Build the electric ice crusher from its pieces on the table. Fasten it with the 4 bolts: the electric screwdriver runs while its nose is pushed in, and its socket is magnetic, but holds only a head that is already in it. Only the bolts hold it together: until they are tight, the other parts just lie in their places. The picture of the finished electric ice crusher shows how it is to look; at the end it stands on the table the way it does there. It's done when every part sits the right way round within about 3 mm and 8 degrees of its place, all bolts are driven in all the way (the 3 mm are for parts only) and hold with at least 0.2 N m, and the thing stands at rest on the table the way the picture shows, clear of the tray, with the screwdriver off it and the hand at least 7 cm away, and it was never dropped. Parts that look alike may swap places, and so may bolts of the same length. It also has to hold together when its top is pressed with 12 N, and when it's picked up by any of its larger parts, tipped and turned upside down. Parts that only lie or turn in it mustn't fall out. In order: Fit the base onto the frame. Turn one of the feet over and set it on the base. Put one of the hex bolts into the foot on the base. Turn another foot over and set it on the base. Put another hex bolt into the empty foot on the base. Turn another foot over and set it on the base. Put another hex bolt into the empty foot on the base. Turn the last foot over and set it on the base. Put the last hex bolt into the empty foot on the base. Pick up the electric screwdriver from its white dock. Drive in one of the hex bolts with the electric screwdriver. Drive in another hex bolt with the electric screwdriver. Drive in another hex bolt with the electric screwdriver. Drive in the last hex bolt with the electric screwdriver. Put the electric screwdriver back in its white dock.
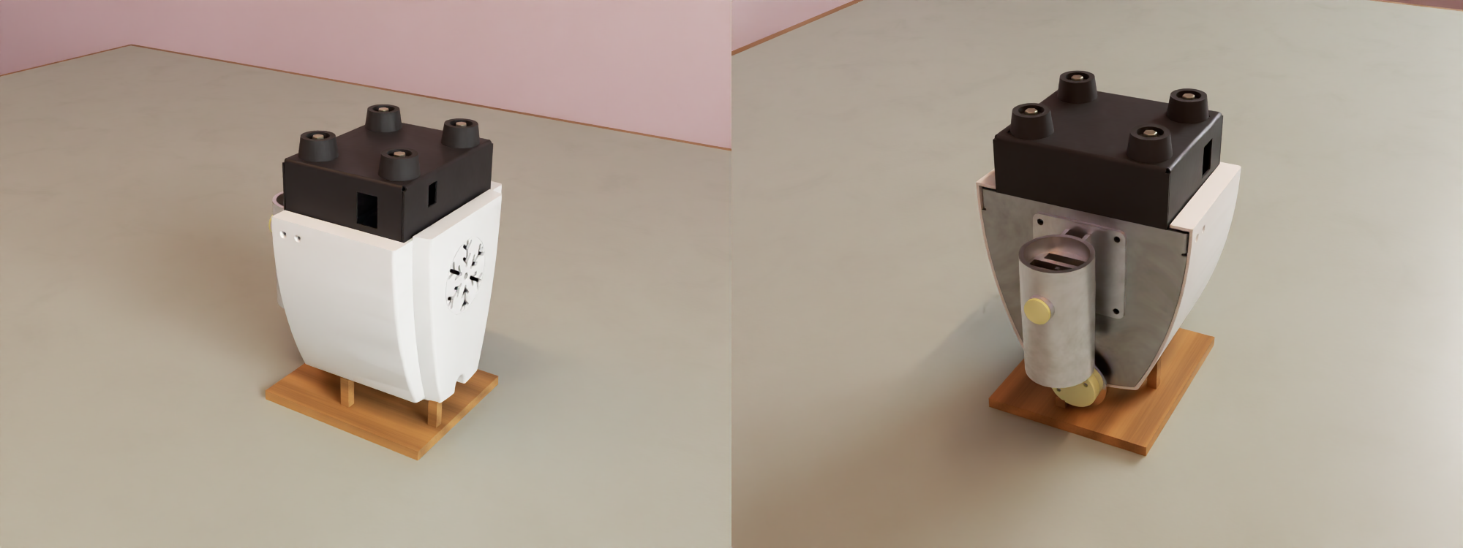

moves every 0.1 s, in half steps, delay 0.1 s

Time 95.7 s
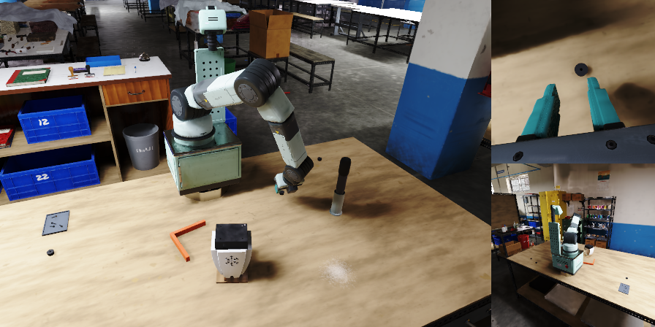C531 R540687513488579561597496526036e511568467

R505516518
R502508509
R501502504
hold
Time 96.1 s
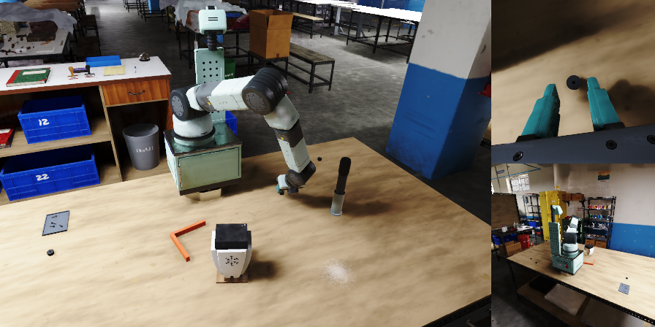C531 R541690518486576563598500521036e515573468

hold
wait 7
R500502500
R499504502
R499506504
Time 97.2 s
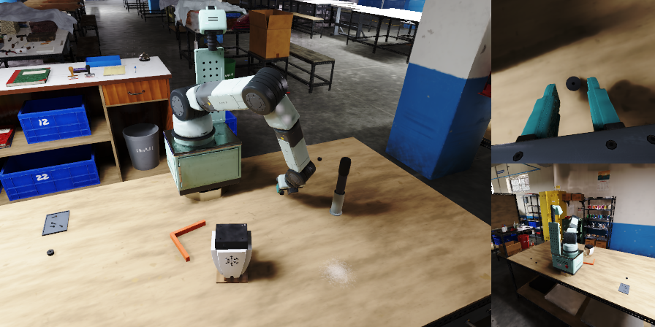C531 R541690518486577563598500521036e515573468

R498508508
R497512512
R496516513
R495518515
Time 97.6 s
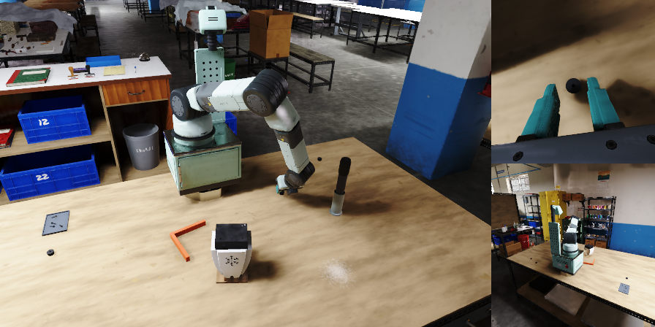C531 R541692520486577563598500521036e516574468

R498518514
R499514512
R498510508
R499506504
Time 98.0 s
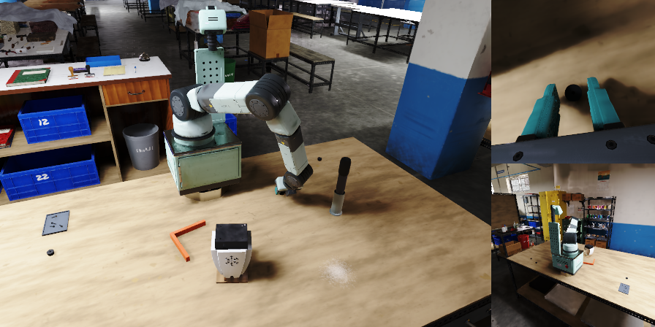C531 R540696523486577563598500521036e517577469

hold
hold
R500500500500500500497
R499500502500500500509
hold
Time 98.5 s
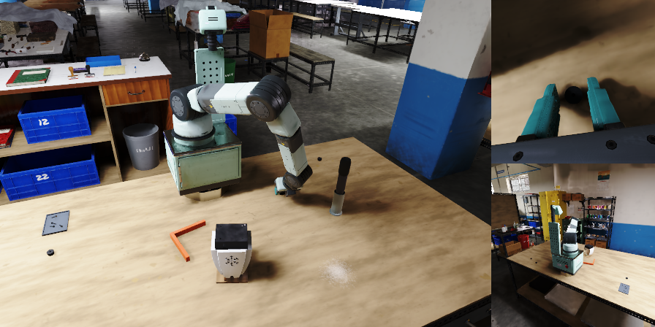C531 R540697523486577563598500521036e518578469

R500500500500500500497
hold
hold
R500500500500500500497
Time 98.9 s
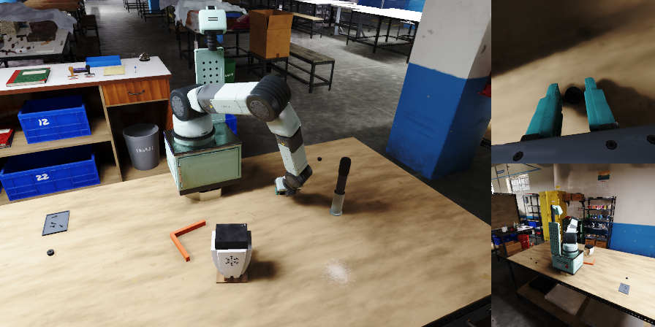C531 R540697523486577563598500521030e518578469

hold
R500500500500500500497
hold
R500500500500500500497
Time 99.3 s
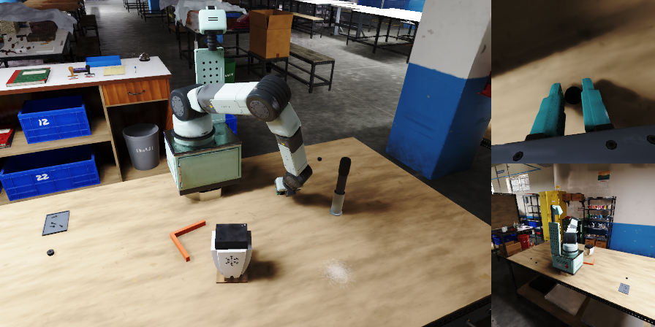C531 R540697523486577563598500521024e518578469

hold
R500500500500500500497
hold
hold
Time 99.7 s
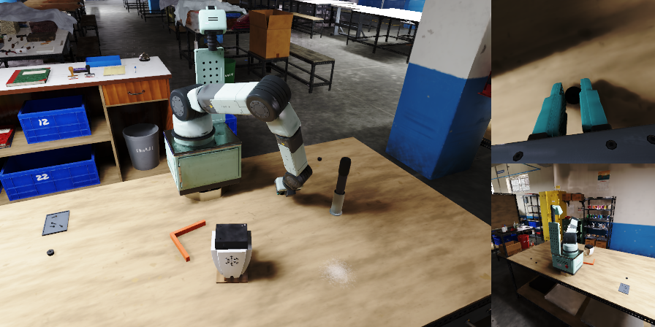C531 R540697523486577563598500521021e518578469

R500500500500500500496
R500500500500500500509
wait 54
R500494500
R498484501
R489464503
R477444508498500499500
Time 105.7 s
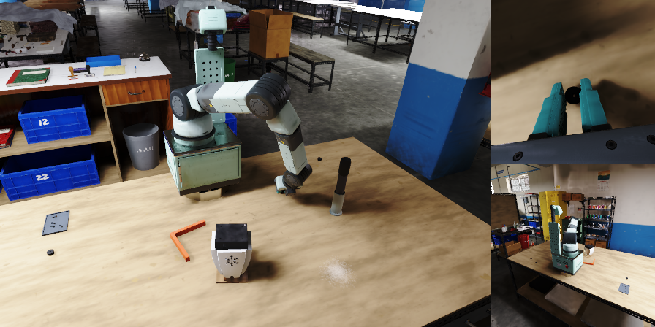C531 R540694523486577563598500521021e517577469

R465428500492500498500
R455418484485498495500
R457426456477496493500
R470448426471494491500
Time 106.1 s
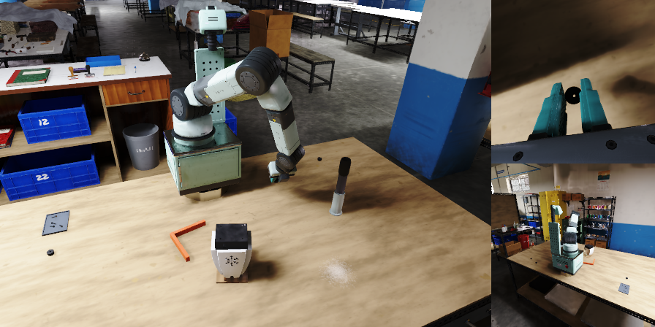C531 R532679522488582556598499522021e510560472

R481468403467492490500
R486478394465492490500
R482484390464492489500
R476488393464492489500
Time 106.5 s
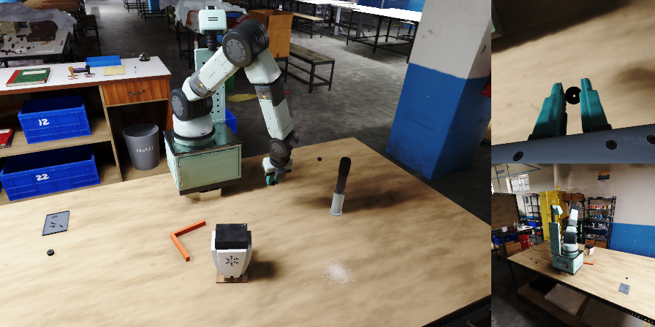C531 R528672502493593535596497527021e501543479

R464490397467492492500
R452490400471492493500
R441490410475492495500
R433488416479492494500
